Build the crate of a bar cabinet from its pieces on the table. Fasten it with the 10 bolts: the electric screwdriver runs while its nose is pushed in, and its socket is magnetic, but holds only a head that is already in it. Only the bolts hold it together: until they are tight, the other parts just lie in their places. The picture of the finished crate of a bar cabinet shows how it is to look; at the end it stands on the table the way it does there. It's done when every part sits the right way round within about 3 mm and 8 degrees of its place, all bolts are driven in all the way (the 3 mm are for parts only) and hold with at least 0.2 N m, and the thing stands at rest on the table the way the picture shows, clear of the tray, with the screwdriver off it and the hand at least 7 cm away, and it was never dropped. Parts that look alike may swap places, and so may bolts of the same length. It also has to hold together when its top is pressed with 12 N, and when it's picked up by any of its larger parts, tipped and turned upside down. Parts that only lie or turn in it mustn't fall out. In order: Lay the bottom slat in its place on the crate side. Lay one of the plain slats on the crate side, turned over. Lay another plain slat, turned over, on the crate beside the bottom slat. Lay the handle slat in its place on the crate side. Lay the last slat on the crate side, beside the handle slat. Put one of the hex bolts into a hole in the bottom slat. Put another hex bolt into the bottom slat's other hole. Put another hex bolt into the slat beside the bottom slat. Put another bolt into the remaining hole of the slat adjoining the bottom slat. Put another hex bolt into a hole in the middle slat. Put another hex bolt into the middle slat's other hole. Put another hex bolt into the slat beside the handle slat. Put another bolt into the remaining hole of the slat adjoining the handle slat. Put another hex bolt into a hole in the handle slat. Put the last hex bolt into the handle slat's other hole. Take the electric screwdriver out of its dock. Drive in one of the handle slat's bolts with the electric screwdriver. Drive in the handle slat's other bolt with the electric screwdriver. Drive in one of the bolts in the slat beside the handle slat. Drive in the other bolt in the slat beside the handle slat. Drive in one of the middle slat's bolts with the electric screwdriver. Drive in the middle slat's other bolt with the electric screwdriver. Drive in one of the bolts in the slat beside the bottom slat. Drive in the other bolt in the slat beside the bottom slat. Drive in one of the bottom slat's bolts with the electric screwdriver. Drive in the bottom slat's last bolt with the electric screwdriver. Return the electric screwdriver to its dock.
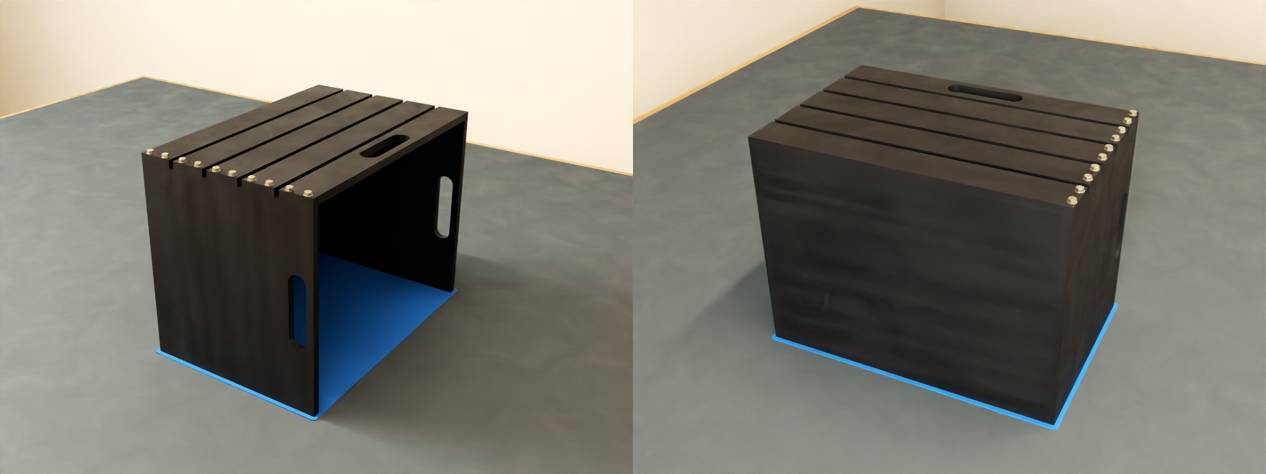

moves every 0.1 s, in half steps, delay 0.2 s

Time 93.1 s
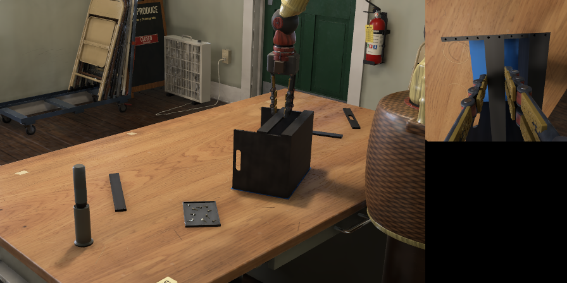C520 R556638715501600500592499462030e601481677

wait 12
R502498498500500500514
R502498498500500500506
hold
hold
hold
hold
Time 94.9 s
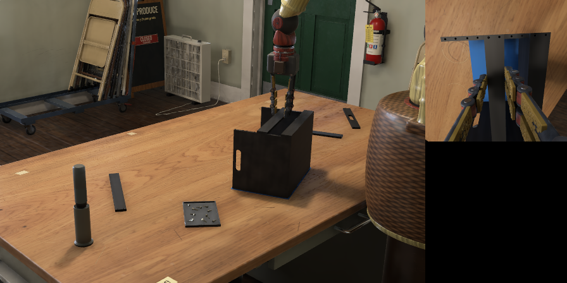C520 R556638715501600500592499462031e601482677

R504492501500500500505
R504478501
R504462499
R502456498
R502460498
